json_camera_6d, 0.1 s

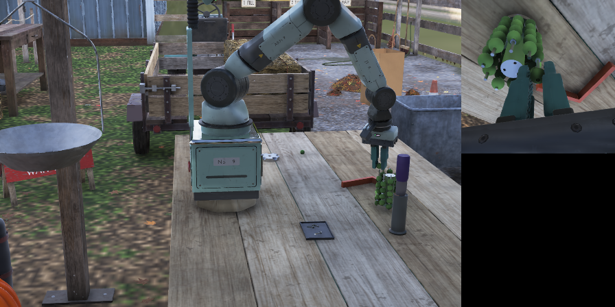R 456 32 1851, 9 90 42, -87 -14 48, 16. Camera 694, 0 -96 -28
{"arm": {"position": [0.456, 0.032, 1.851], "rotation": [-0.489, 0.412, -0.769, -0.867, -0.136, 0.479], "gripper": 0.016}}

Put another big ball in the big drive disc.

{"arm": {"position": [0.457, 0.035, 1.853], "rotation": [-0.491, 0.400, -0.774, -0.867, -0.143, 0.477], "gripper": 0.000}}
